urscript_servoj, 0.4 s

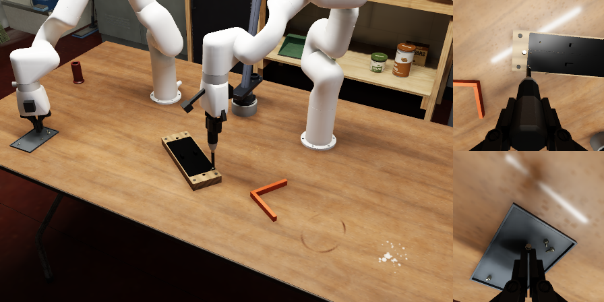R joints -30 23 1 120 3 36 113, 511 -575 45, 4 3 -100, -57 82 0, 2. L joints 42 -10 -8 133 -2 54 4, 410 102 202, 5 -3 -100, -51 -86 0, 30. Camera 1548 773 1049, -71 -39 -58, -48 88 0
servoj([-0.5309, 0.4063, 0.0218, 2.0887, 0.0594, 0.6285, 1.9706]) # right
rq_move(250) # right
servoj([0.7256, -0.1801, -0.1417, 2.3234, -0.0335, 0.9443, 0.0758]) # left
rq_move(169) # left

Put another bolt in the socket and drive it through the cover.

servoj([-0.5300, 0.3920, 0.0206, 2.0873, 0.0593, 0.6440, 1.9712]) # right
rq_move(255) # right
servoj([0.7251, -0.1887, -0.1405, 2.3100, -0.0337, 0.9646, 0.0760]) # left
rq_move(255) # left
